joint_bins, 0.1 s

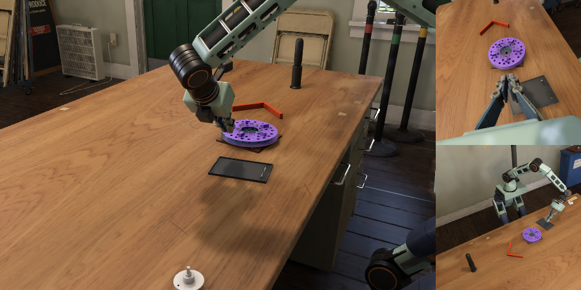R joints -21 54 8 77 -48 78 -44, 580 66 107, 5 -71 -71, -100 -8 1, 5. Torso joints 306. Base. Camera 156 946 509, 41 -81 -42, -89 -46 1

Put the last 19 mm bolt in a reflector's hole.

144 113 135 135 139 120 112 9 128 128 128 128
